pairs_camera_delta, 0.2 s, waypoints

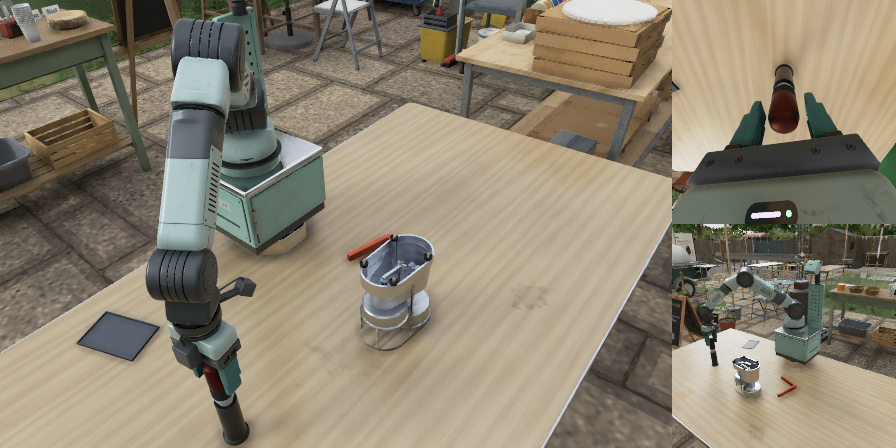R -190 241 798, 5 78 62, 85 29 -44, 56. Camera 848, -5 -79 -62

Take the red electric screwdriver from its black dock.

position x=+1 y=+12 z=+9 rotation rx=-0.1 ry=+0.0 rz=+0.0 grip=-4
